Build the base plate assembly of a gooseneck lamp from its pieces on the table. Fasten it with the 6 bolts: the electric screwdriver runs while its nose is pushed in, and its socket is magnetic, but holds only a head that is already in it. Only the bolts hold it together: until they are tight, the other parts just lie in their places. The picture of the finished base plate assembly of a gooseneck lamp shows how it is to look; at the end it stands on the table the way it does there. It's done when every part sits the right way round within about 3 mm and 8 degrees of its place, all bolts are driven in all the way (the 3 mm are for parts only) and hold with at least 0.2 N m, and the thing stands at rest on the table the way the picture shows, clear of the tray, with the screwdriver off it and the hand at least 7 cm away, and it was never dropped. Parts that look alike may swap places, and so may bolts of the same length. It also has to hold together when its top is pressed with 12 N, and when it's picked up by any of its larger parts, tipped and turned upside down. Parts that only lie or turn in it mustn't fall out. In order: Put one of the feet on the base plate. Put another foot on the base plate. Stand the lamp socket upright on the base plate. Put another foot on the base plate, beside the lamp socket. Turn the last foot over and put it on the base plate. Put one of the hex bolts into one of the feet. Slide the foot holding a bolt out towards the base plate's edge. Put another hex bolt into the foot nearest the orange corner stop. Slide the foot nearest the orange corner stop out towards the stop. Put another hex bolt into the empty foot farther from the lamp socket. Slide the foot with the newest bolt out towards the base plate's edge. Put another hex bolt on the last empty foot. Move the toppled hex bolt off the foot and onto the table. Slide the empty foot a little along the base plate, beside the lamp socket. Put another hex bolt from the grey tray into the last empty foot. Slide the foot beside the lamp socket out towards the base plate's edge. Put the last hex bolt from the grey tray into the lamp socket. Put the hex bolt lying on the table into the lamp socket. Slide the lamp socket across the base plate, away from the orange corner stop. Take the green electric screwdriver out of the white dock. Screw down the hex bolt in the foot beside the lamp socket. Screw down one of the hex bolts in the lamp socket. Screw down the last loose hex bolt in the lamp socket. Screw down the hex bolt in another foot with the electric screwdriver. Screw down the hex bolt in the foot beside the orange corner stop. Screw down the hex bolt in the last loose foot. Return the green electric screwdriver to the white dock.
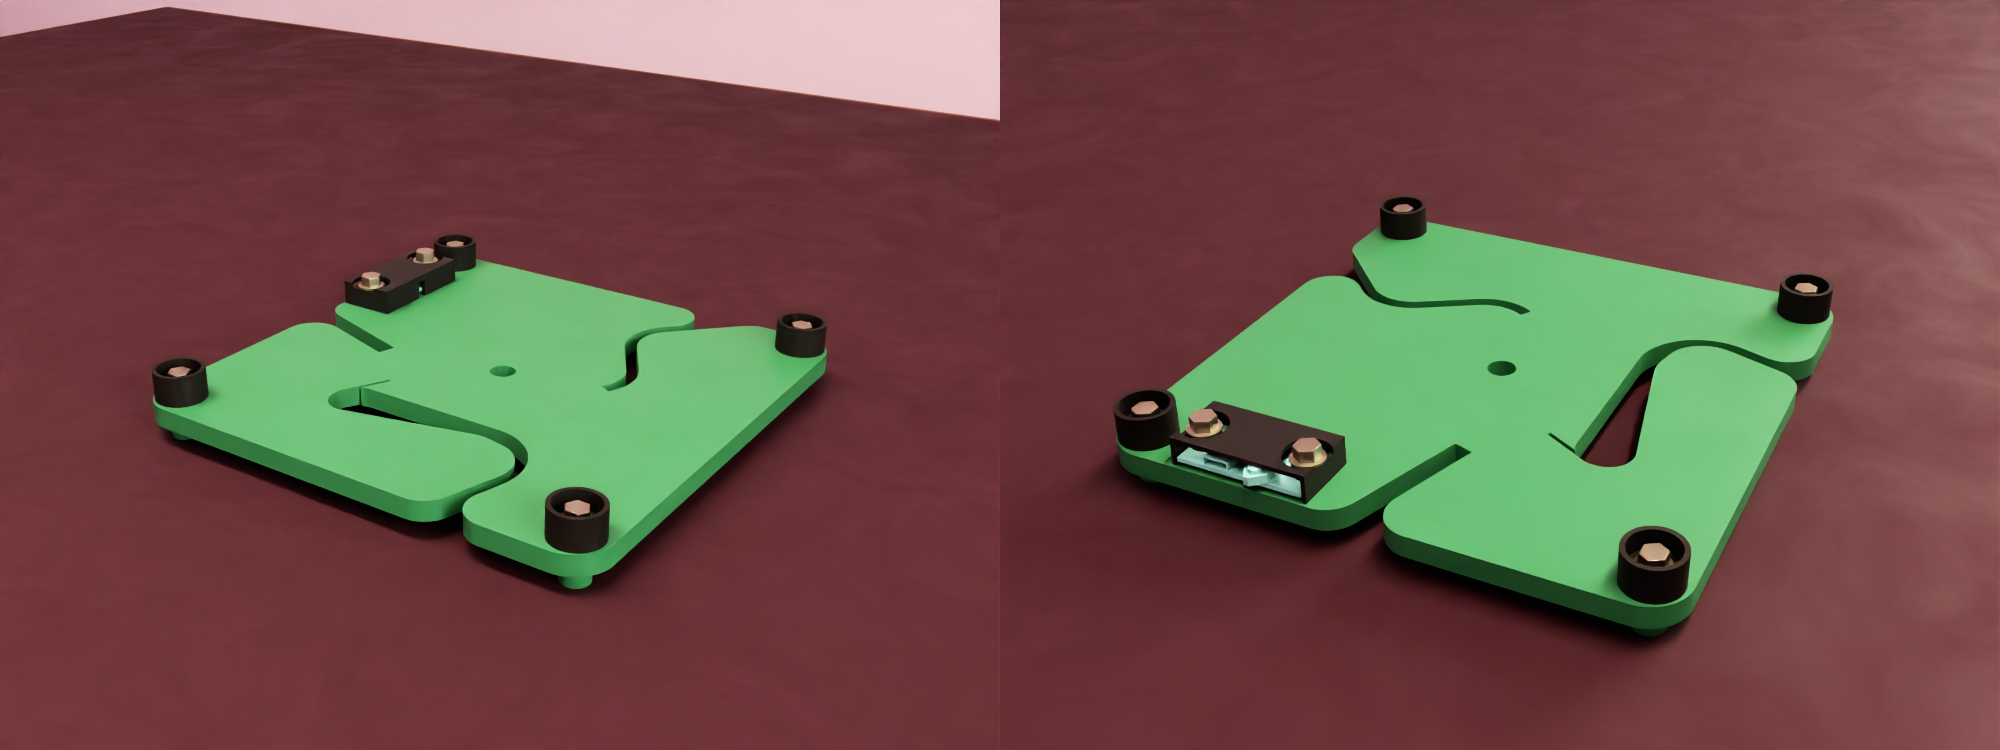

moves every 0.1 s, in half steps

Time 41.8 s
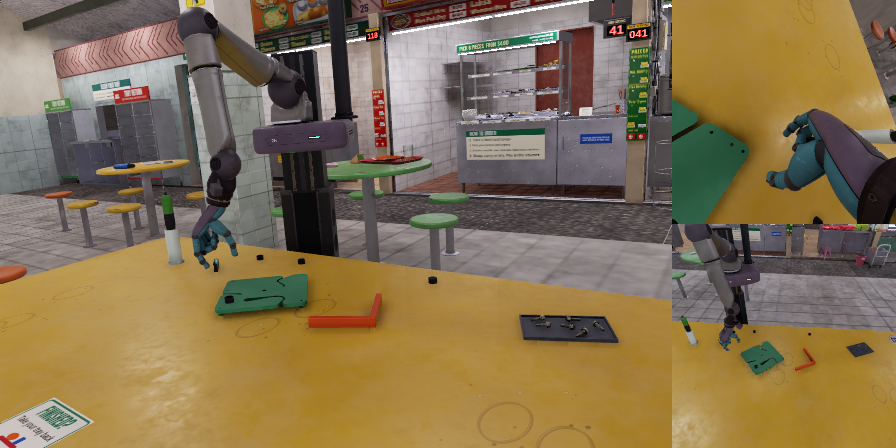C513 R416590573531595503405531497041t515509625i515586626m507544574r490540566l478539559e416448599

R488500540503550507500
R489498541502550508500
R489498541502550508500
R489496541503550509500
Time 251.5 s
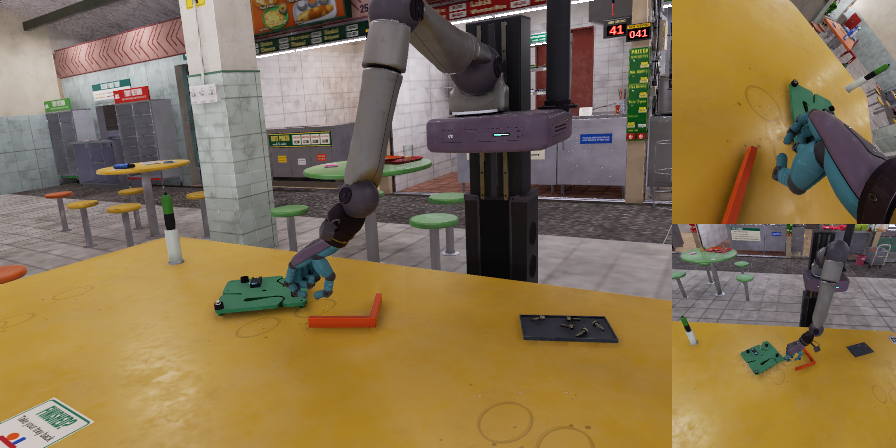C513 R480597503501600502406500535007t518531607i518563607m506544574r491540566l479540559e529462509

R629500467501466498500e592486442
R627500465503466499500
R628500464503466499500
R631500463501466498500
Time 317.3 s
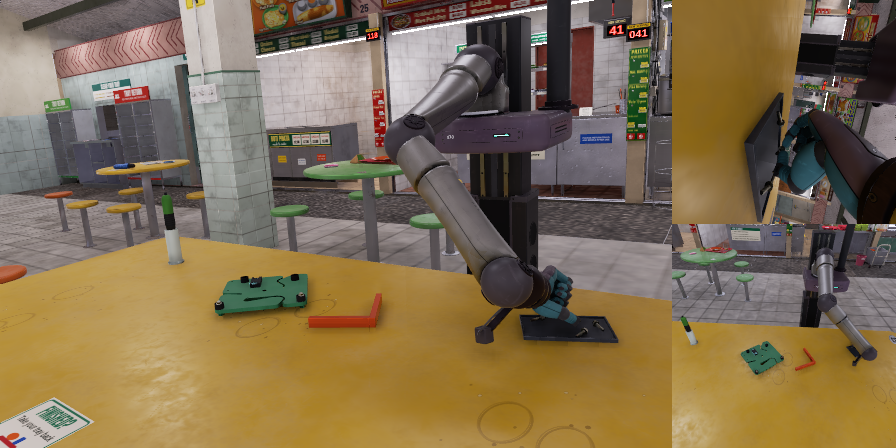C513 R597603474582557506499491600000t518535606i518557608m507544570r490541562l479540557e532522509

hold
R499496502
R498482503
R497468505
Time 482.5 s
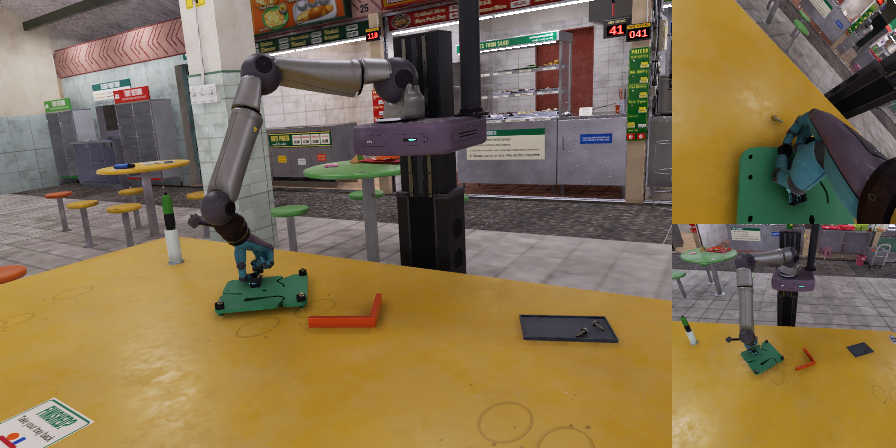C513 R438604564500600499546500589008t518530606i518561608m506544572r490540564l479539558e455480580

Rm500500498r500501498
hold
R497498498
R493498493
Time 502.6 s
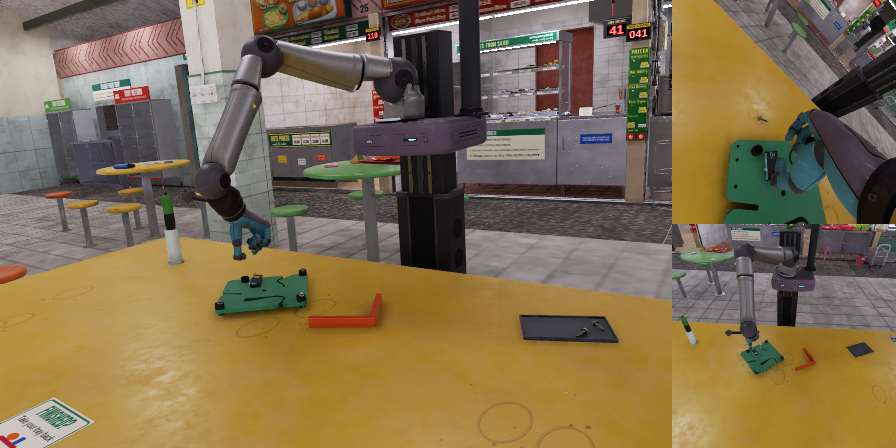C513 R439587557500600499546501589017t517525606i517570608m506544574r490540566l478539559e457469582

R514480493
hold
hold
hold
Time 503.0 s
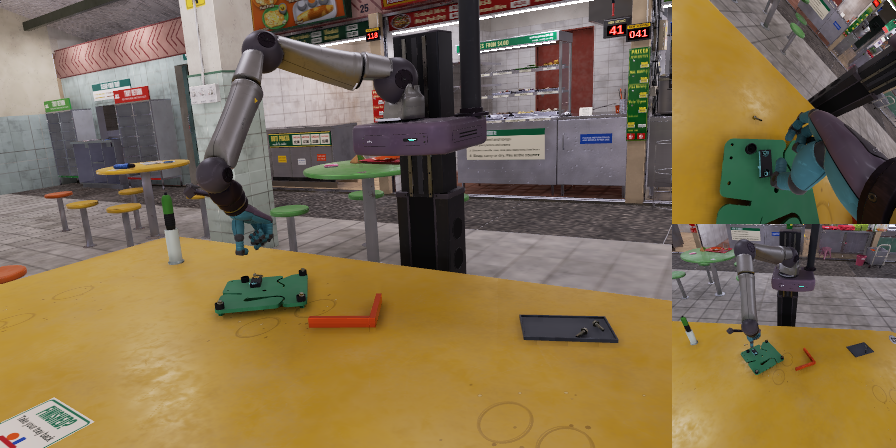C513 R441584556500600499546500589017t517525606i517570608m506544574r490540566l478539559e457467581

R502498501
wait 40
R502498501
R502486501
R503468502t500502500i500498500
R511460498500492500500t501505500i501495500
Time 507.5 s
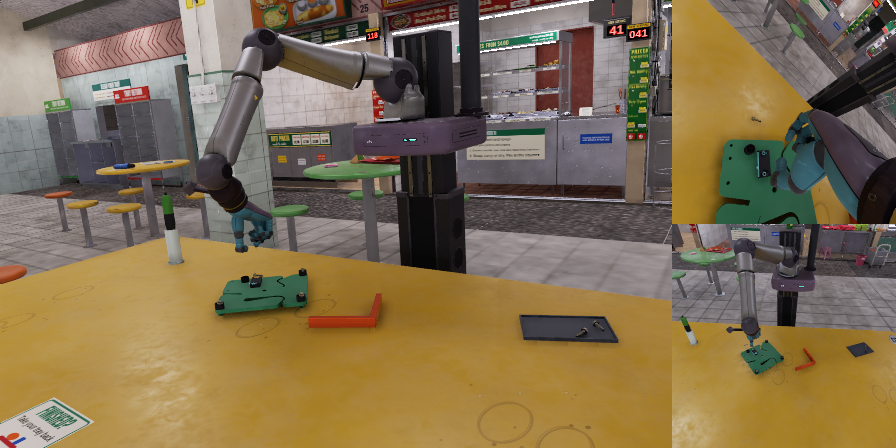C513 R441582556500600499546500589016t517526606i517569608m506544574r490540566l478539559e458466582

R522462489500484500500
R536474479500472500500i501495500
R549488470500462500500i500497500
R556496463500456500500t500501500
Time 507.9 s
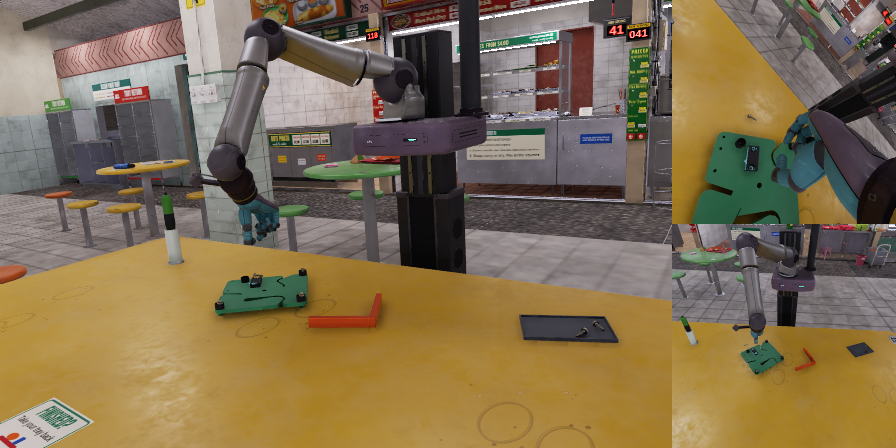C513 R446578552500600499531500595009t518530606i518563608m506544574r490540566l478539559e460461580

R560502461500452500500t500498500
R561504457500450500500t500503498i501495498m500500499r500500499l501500499
R561506457500450500500t501507496i502491496m500500497r500500497l501500497
R561506457500450500500t501509496i502491496m500500497
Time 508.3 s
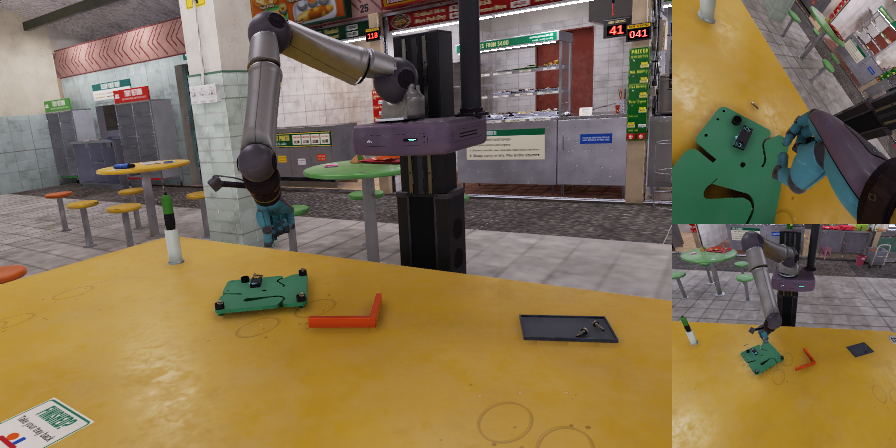C513 R456579545501600500504500600001t518534604i519557605m506544572r490540564l479539557e464459572

R560506458500450500500t500499502i499504502m500500501r500500501l500500501
R560506461500450500500
R562508465500450500500t499495503
R564508463499450497500l500500501
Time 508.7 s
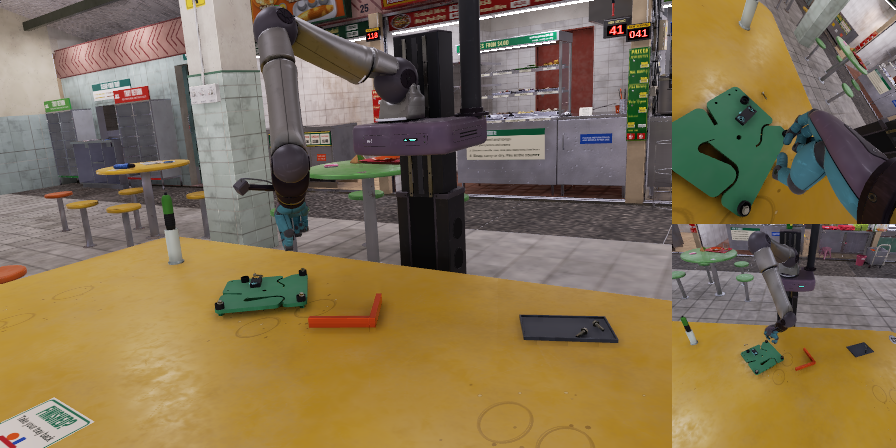C513 R466580539501600500477500597006t518532606i518562608m506544574r490540566l479539559e468458565

R565508462501450498500
R563508461500450500500
R563506461500450500500
R561508459500450500500
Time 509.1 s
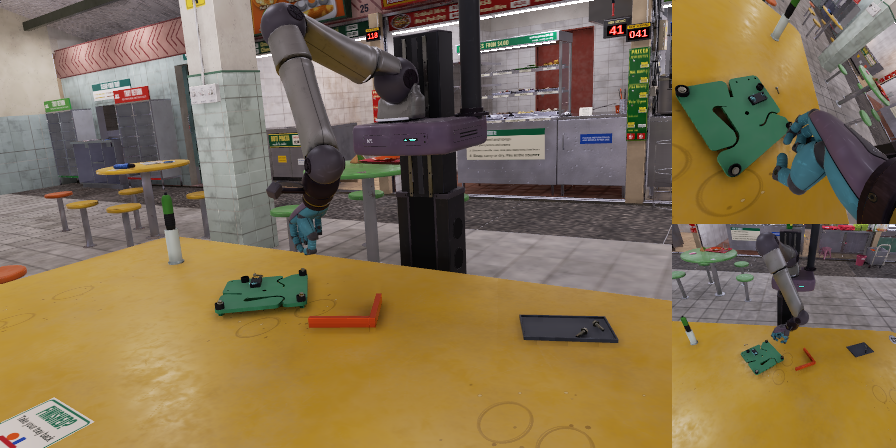C513 R476582532501600501451500587006t517532606i518562608m506544574r490540566l479539559e473458557

R560508458501450498500
R559510460501450498500
R556510463500450500500
R558508464498450499500
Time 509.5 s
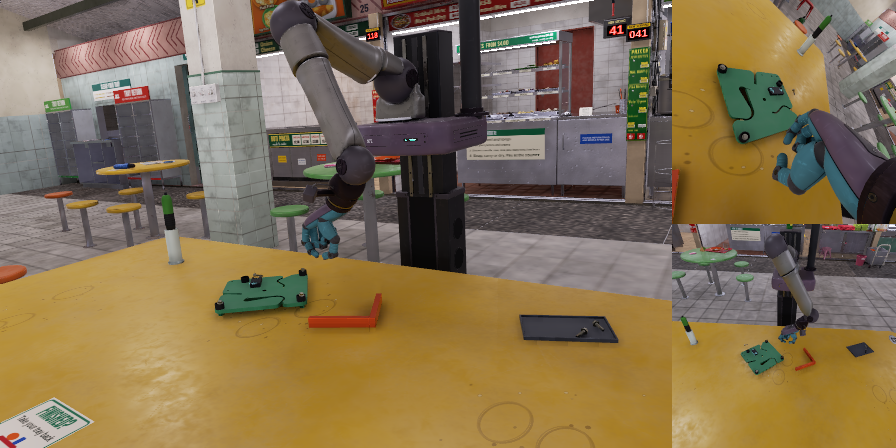C513 R485583526501600502428500570006t517532606i518562608m506544574r490540566l479539559e479459549

R559506463498450499500
R560504461500450500500
R561506459500450500500
R561508459500450500500
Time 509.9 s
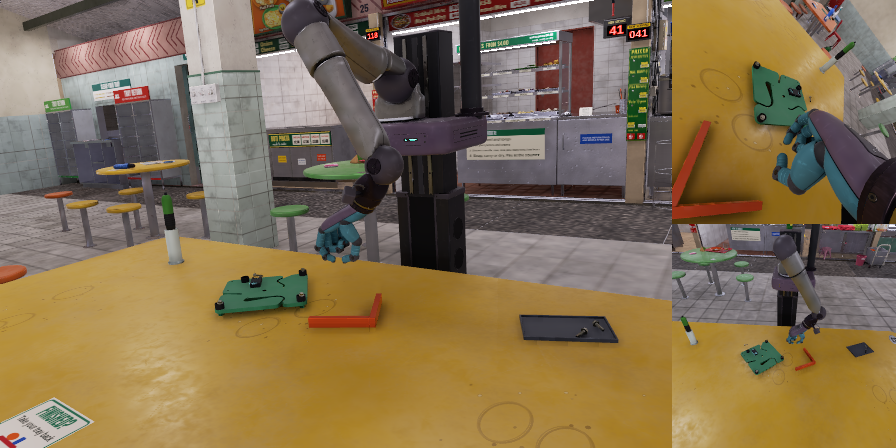C513 R495584519501600502412500547006t517532606i518562608m506544574r490540566l479539559e486459543

R559508460501450498500
R557508462501450498500
R559508463500450500500
R561506464500450500500
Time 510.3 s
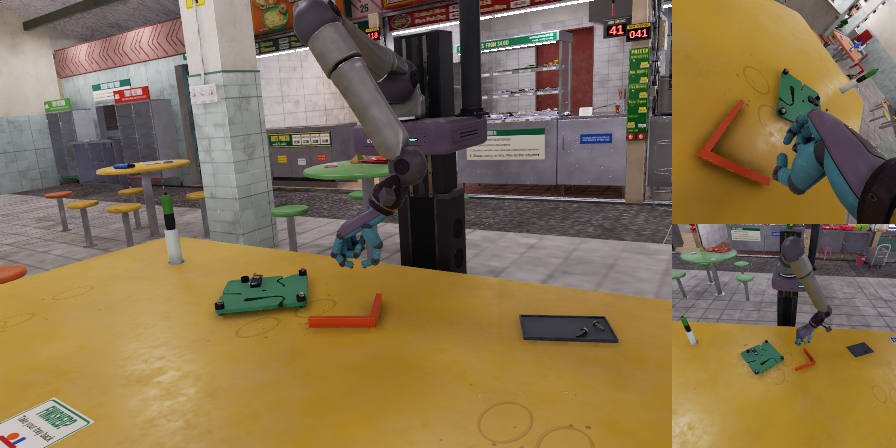C513 R503586513501600503403500524006t517532606i518562608m506544574r490540566l479539559e492460537

R562506465500450500500
R562508465500450500500
R562508465500450500500
R562508465500450500500
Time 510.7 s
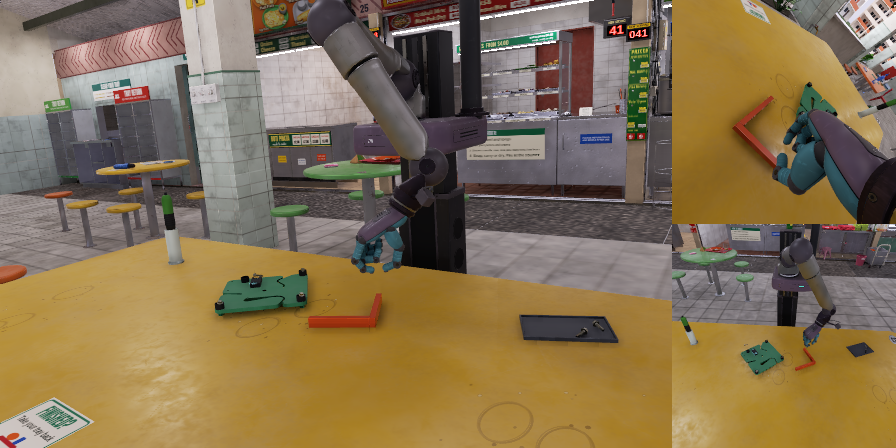C513 R514587506500600504400500493006t517532606i518562608m506544574r490540566l479539559e499461532

R561506464500450500500
R559506463500448500500
R560506461500448500500
R559506460500450500500
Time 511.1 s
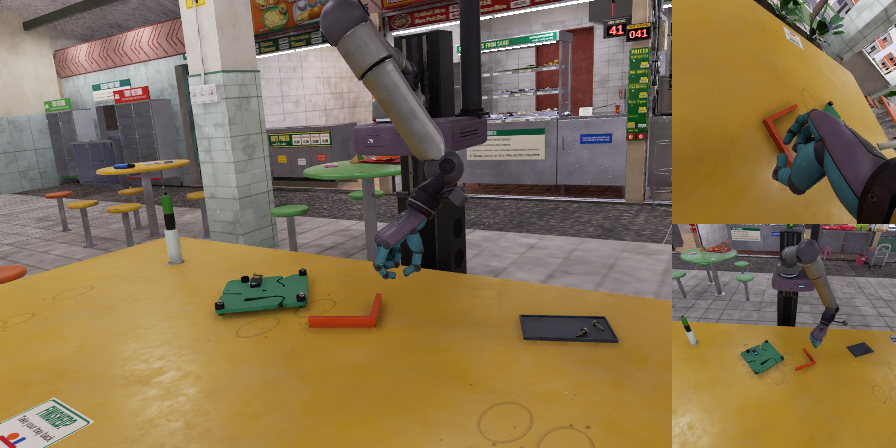C513 R523588501499600504405500468006t517532606i518562608m506544574r490540566l479539559e506462529

R559506460498450499500
R557506462498450499500
R556508463500450500500e522510489
R557510462500450500500
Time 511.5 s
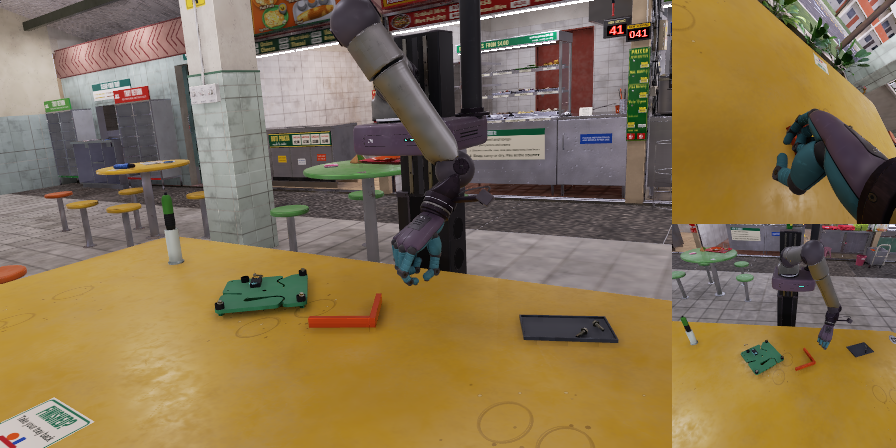C513 R533590493498600504420500441006t517532606i518562608m506544574r490540566l479539559e511463527

R560510461500450500500
R562510462500450500500
R560506461500450500500
R560506461500450500500
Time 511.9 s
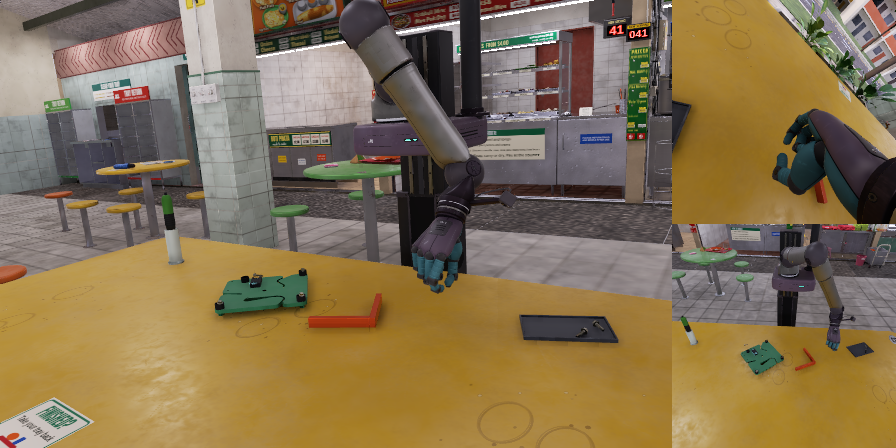C513 R543592487497600503439501421006t517532606i518562608m506544574r490540566l479539559e515465525

R559506460500450500500
R560506461500450500500
R560506461498450499500
R562506462498448499500
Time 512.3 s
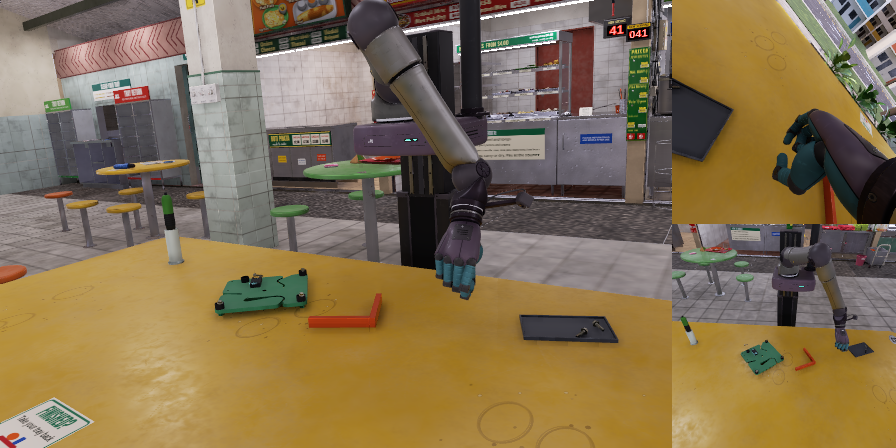C513 R553593480496600503463501407006t517532606i518562608m506544574r490540566l479539559e519466524

R563506461498448499500
R563506461500450500500e520514492
R564506459500450500500
R561506459499450502500
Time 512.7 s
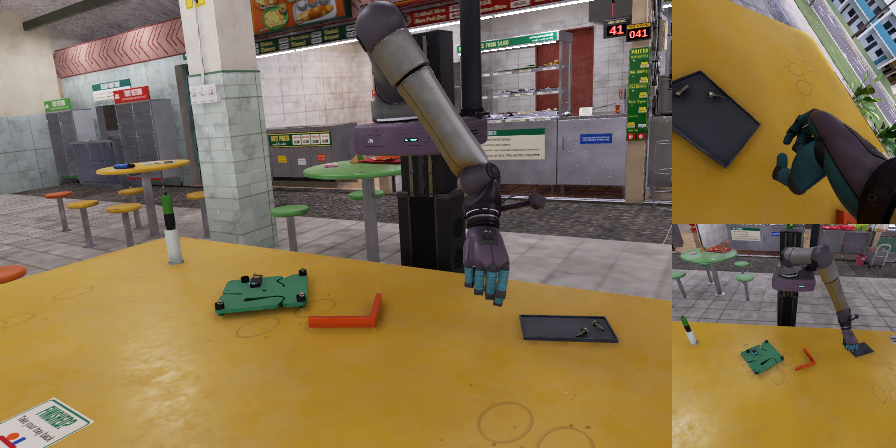C513 R563594473495600502491501400006t517532606i518562608m506544574r490540566l479539559e523467522

R560506458497450501500
R559506460498450499500
R557506462500450500500
R559506463500450500500
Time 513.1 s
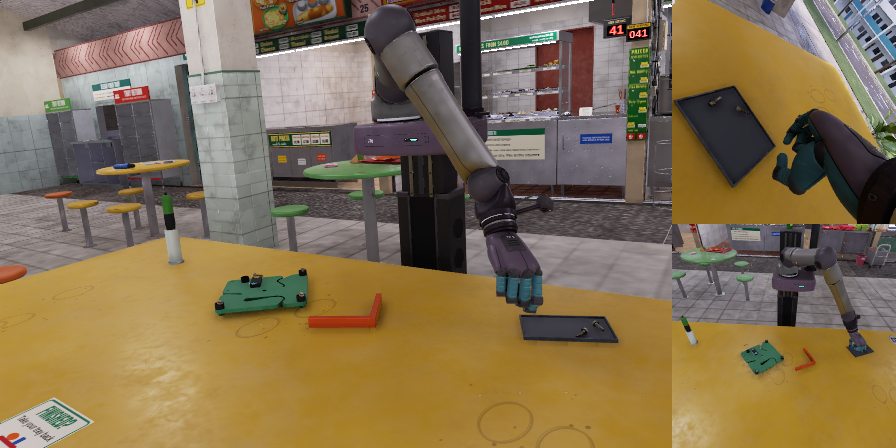C513 R572596466494600500519501402006t517532606i518562608m506544574r490540566l479539559e527469521

R560506465500450500500
R560504465498450499500
R561504464498450499500
R554504467497454501500
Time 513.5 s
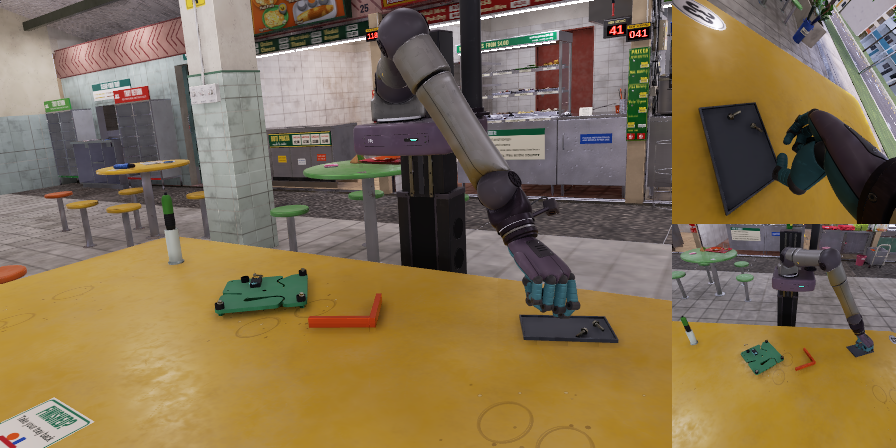C513 R582597460495600498545501411006t517532606i518562608m506544574r490540566l479539559e533472520

R547502469498458499500
R536502476500466500500
R527500482500474500500
R517500490
